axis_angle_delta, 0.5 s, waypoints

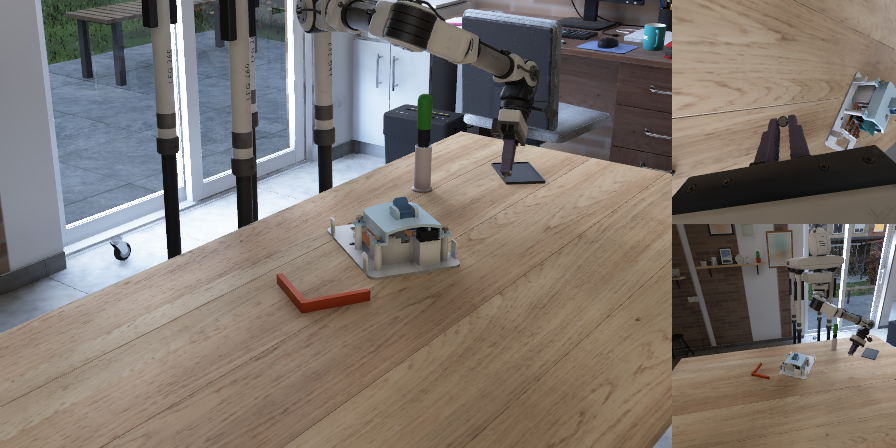R 708 62 87, 19 -54 -82, 21 -80 57, 13. Base. Camera 1662 -1781 779, -57 73 -37, 79 61 0

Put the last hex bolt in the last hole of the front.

position: 0.5 -8.1 1.0; rotation: 0.18 -0.39 -0.90 34.9; gripper: 0.0
base: 0.0 0.0 0.0
